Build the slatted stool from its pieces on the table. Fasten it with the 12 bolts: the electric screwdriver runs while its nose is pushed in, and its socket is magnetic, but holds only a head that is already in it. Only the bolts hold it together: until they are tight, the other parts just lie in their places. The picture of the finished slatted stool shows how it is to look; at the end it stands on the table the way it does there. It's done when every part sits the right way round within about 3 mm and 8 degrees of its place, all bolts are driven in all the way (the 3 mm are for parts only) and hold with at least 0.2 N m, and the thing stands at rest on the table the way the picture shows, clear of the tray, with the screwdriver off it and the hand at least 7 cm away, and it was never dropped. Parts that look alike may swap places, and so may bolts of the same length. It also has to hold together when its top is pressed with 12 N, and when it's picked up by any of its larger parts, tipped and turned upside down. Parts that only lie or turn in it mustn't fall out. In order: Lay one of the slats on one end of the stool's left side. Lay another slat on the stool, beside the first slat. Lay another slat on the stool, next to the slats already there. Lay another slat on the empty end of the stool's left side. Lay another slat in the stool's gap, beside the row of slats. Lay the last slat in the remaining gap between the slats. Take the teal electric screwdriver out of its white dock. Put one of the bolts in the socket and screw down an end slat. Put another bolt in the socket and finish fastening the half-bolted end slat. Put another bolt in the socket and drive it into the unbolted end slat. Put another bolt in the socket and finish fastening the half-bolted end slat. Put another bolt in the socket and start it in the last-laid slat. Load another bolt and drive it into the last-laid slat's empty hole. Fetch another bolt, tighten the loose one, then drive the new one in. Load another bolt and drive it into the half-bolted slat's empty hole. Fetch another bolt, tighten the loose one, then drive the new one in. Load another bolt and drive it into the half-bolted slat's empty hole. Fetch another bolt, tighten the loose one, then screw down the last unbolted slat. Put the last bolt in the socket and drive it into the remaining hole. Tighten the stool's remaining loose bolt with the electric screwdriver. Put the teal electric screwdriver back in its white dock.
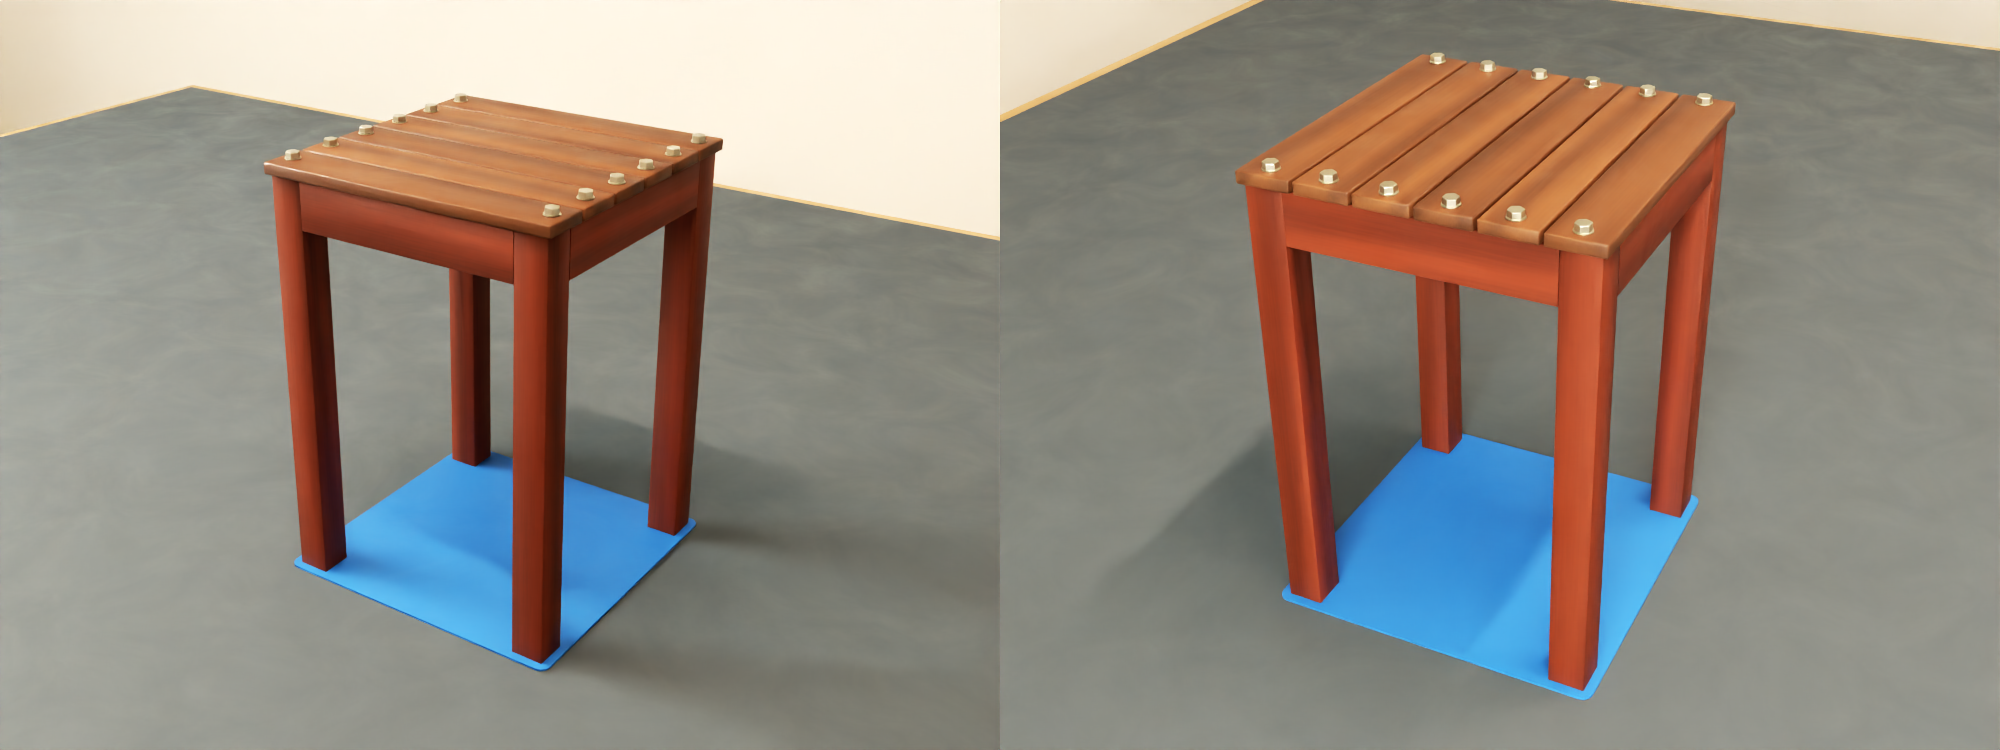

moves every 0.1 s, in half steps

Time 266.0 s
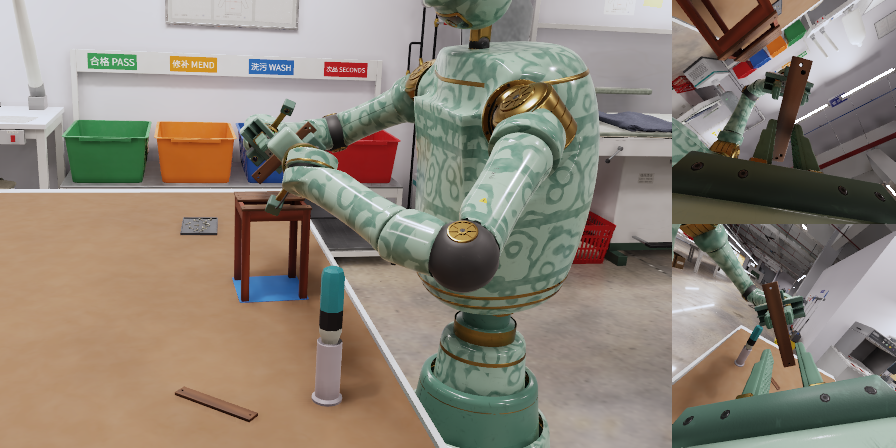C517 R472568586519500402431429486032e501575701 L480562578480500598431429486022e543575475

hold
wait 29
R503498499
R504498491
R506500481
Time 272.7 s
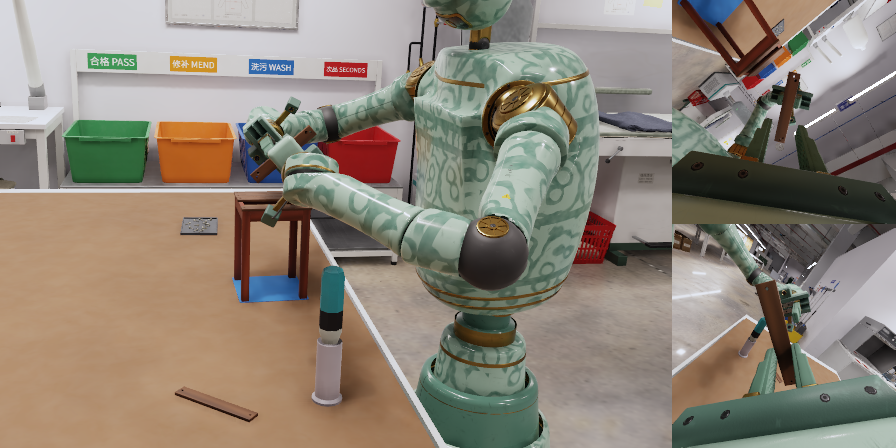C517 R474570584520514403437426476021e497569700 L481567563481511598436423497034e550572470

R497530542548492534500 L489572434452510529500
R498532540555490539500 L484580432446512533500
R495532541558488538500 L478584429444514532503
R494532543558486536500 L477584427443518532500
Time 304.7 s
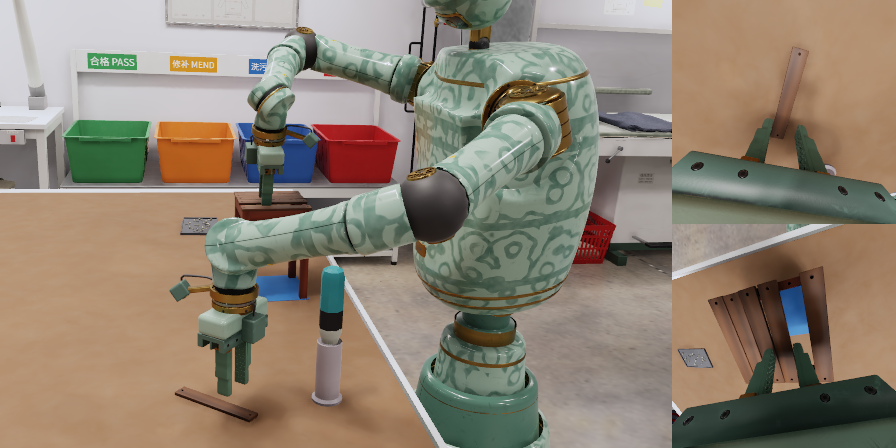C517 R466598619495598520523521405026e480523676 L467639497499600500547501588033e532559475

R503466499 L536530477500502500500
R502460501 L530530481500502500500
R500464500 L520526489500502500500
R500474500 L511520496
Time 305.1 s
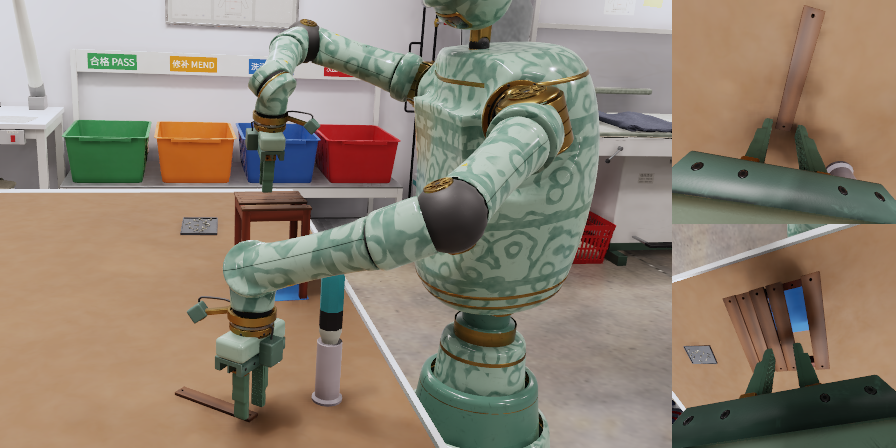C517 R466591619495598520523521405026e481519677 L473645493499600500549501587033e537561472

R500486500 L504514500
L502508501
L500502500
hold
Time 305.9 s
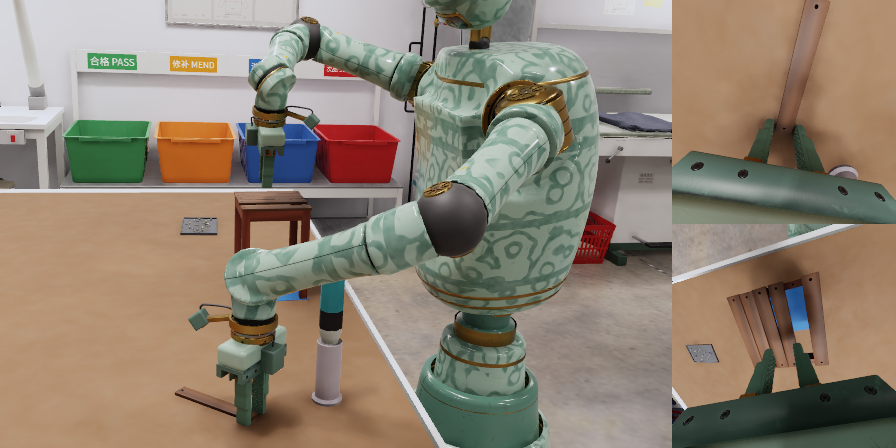C517 R466589619495598520523521405026e482518677 L474647493499600500549500587029e537562473

hold
L502500501500500500497
L500498500
L500498500500500500497
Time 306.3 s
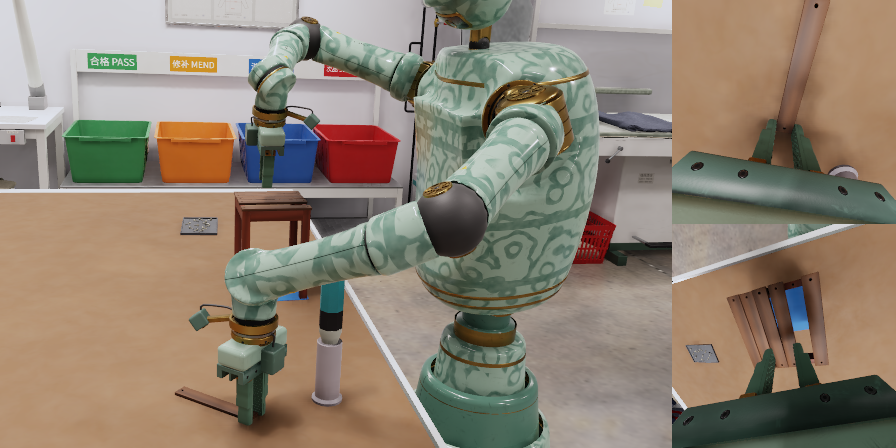C517 R466589619495598520523521405026e482518677 L474647493499600500549500587022e537563473

hold
hold
L500500500500500500496
L500500500500500500509
L502498501
L502498501
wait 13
L500498500499500502504
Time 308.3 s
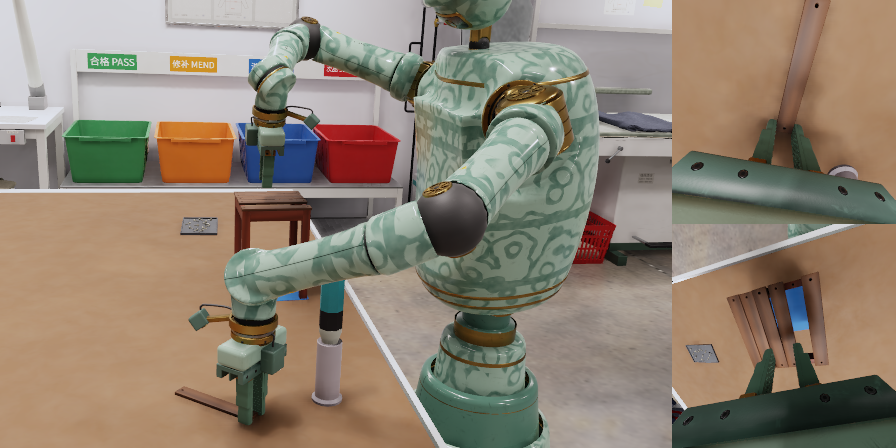C517 R466589619495598520523521405026e482518677 L474647493499600500549500587022e537563473

L500490500
L502480501502498501500
L501458507507490499500
L504438515517476496500
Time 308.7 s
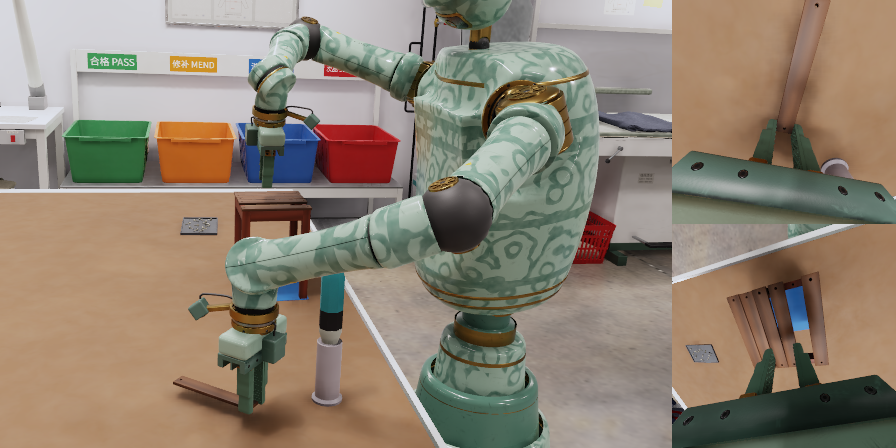C517 R466589618495598520523521405026e482518677 L474641494499600503544498590022e538561471

L509420526530456496500
L512406533542436494500
L513396541550426489500
L514392543555422485500
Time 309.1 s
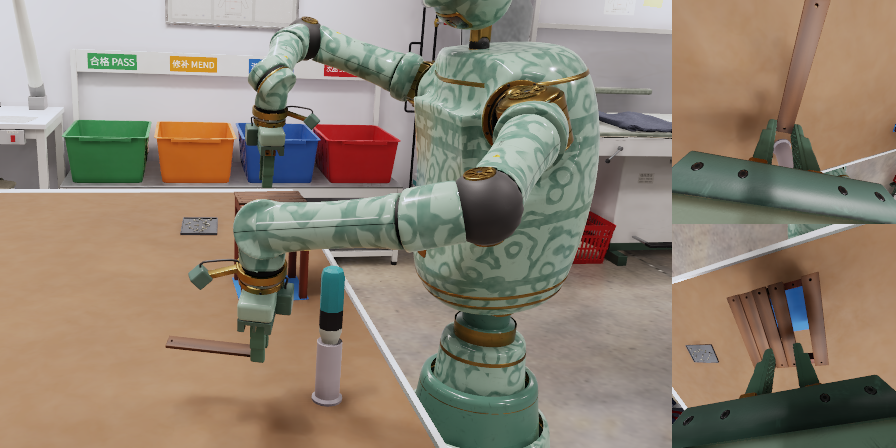C517 R466589618495598520523521405026e482518677 L476621501496595532500468595022e546556466

L515390546558422477500e547480477
L516386548561426470500
L515384550562430462500
L513384549563436455500
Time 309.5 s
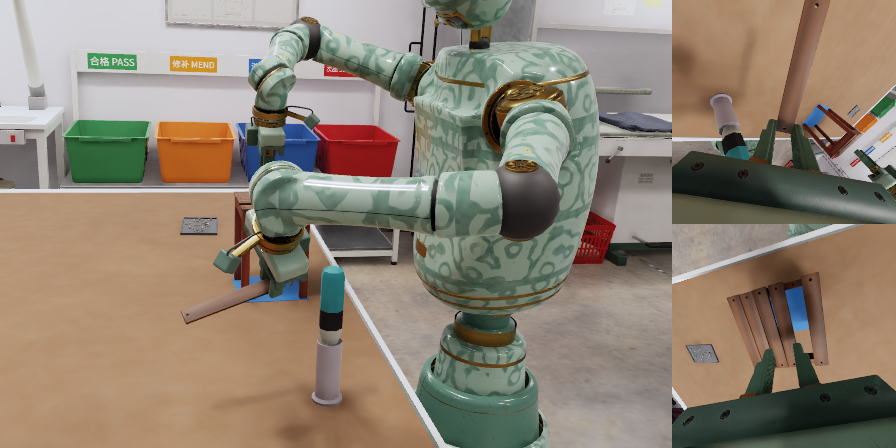C517 R466589619495598520523521405026e482518677 L479598510490576565446441560022e555553462

L512384547565442450500
L510384542565448446500
L511384540566454439500
L511384540567460437500
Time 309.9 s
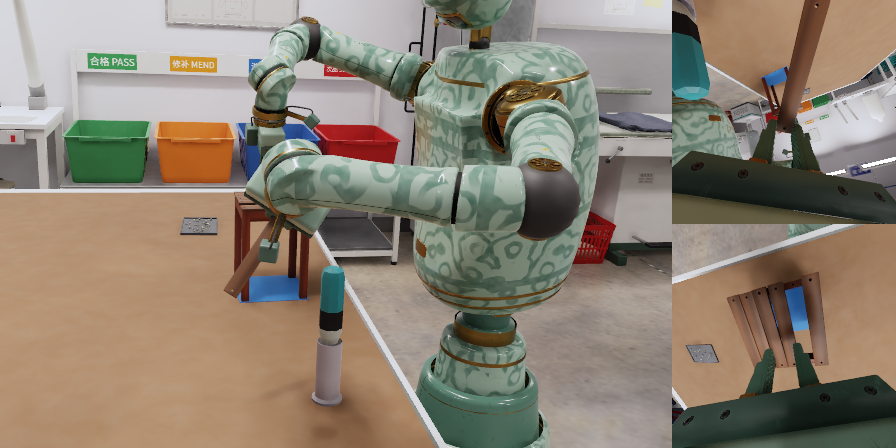C517 R466589618495598520523521405026e482518677 L481575518486545588411456508022e560552460

L513388536565468437500
L512396532561476439500
L507418523549484452500
L504444515534490467500
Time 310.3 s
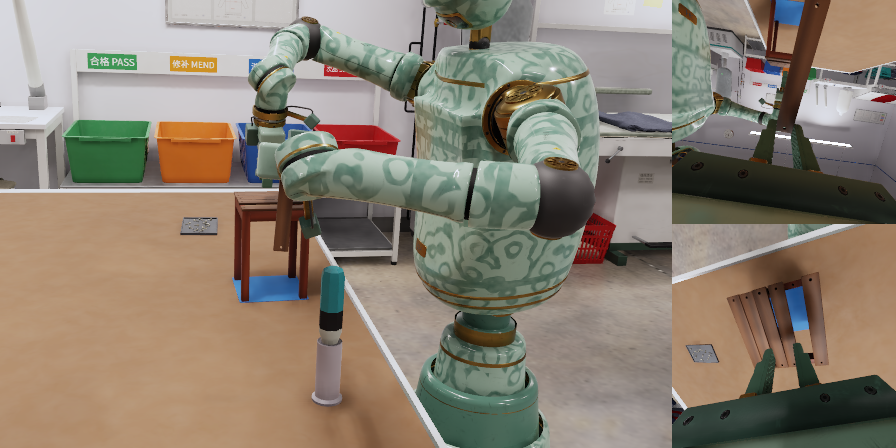C517 R466589619495598520523521405026e482518677 L483556524482515597402495483022e564551459

L501472507518494484500
hold
hold
hold
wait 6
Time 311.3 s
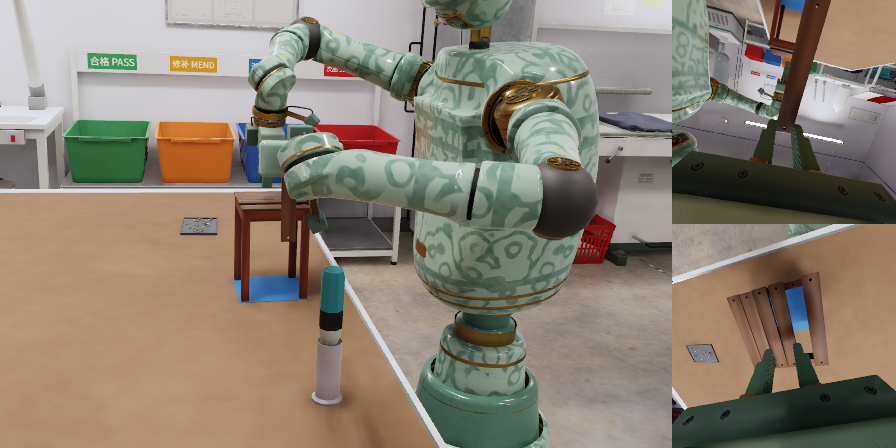C517 R466589619495598520523521405026e482518677 L483554525481511598402500481022e565551459

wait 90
B500497500
B500491500
R501500503 B500481500
B500471501
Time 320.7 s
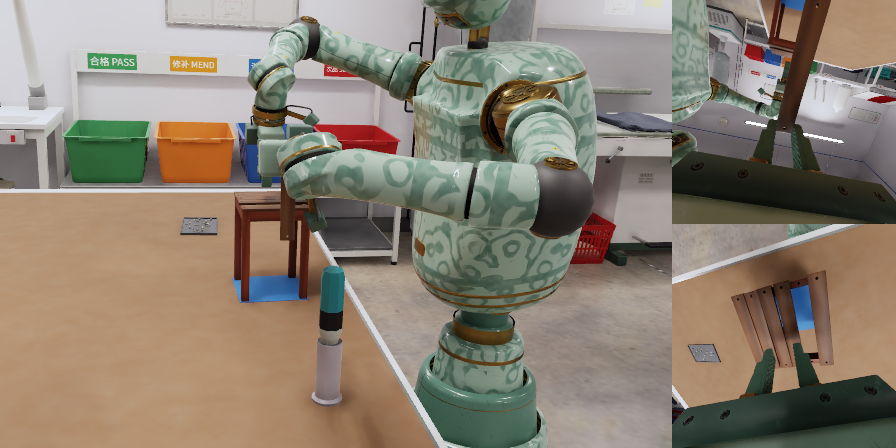C517 R465589622495598521523521405026e481518680 L482554528481511598402500481022e564551463

B500462501
B500455501
B500448501
B500442501
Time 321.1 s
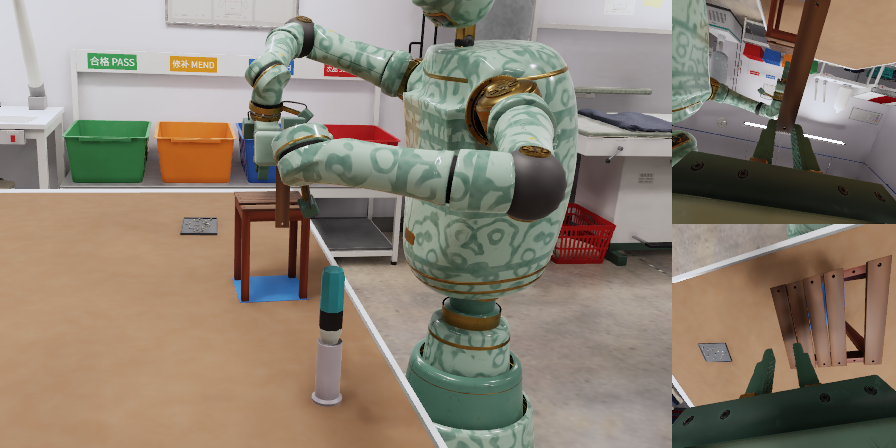C517 R462589640495598521524521405026e477518698 L479554546481511597402500481022e561551481

B500438501
B500436501
B500435502
B500436502
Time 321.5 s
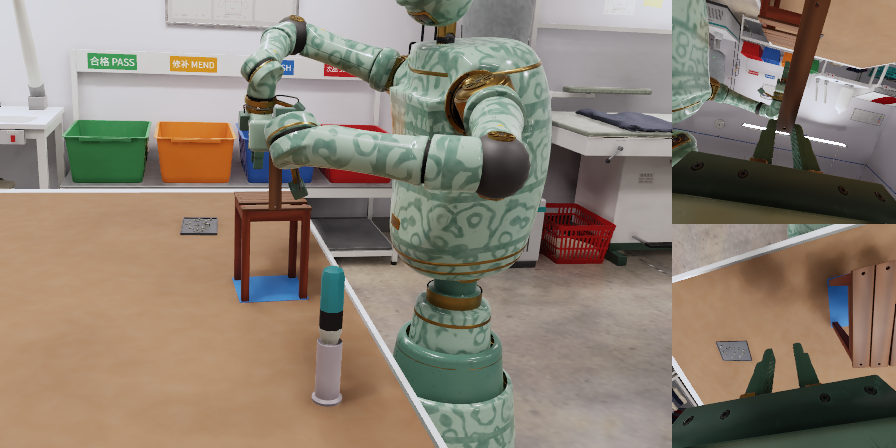C517 R456589665495598520524521405026e471518723 L474554572480511597402500480022e556551507

B500439501
B500443501
B500448501
B500455501
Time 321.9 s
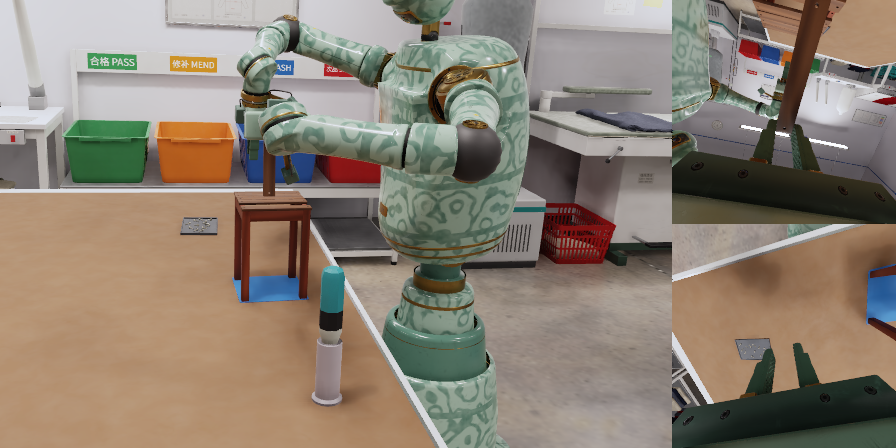C517 R451589689495598520524521405026e466518747 L469554595480511597402500480022e552551530

B500463501
B500472500
B500482500
B500492500
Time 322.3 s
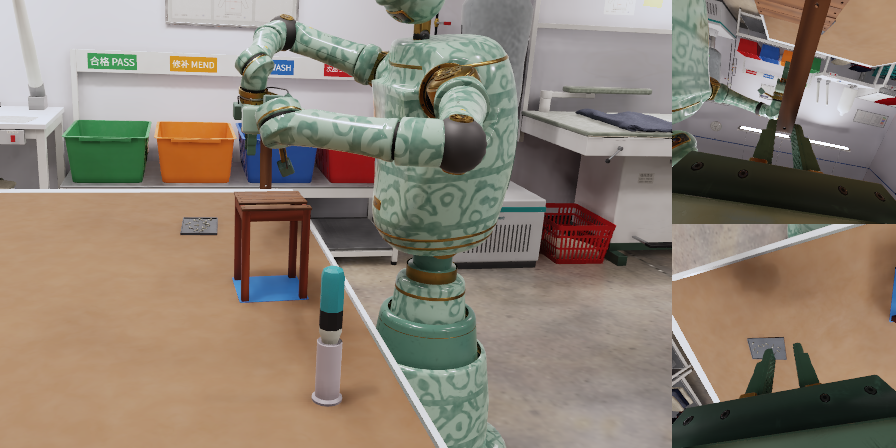C517 R449589701495598520524521405026e464518759 L466554607480512597402500480022e549551542

hold
hold
hold
L501498503
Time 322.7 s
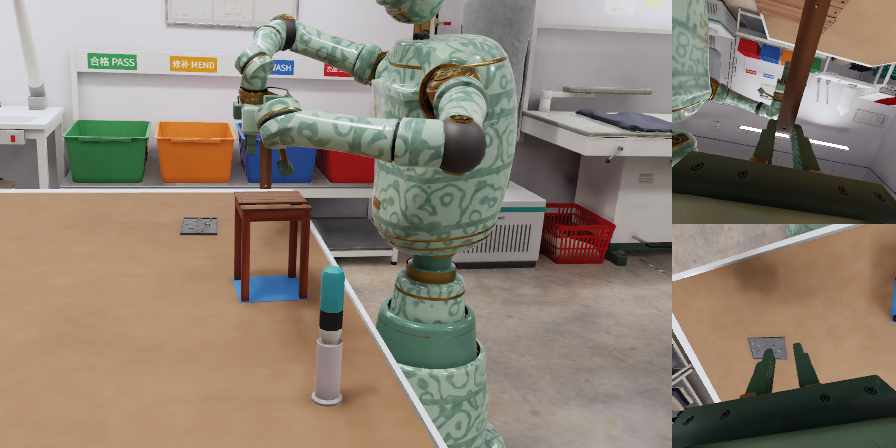C517 R449589701494598520524521405026e464518759 L466554607480511597402500480022e549551543

hold
hold
hold
hold
hold
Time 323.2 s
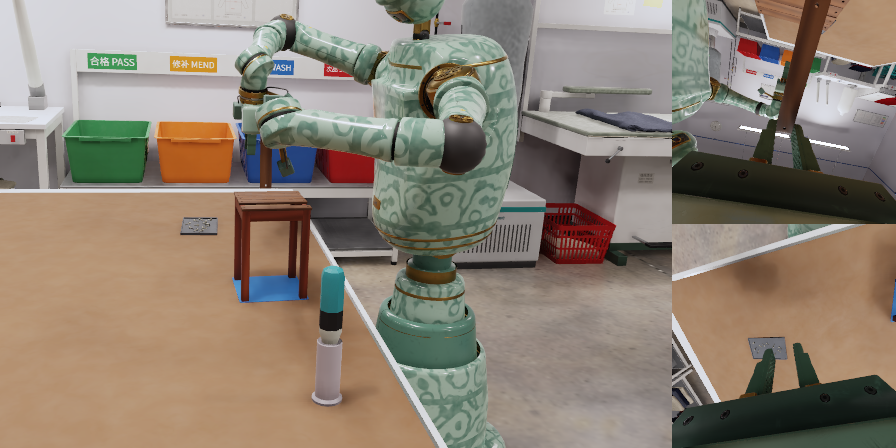C517 R449589701494598520524521405026e464518759 L467554607480511597402500480022e549551543

hold
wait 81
L502500501497500501500
L505508504488504508500
L510520507476508515500
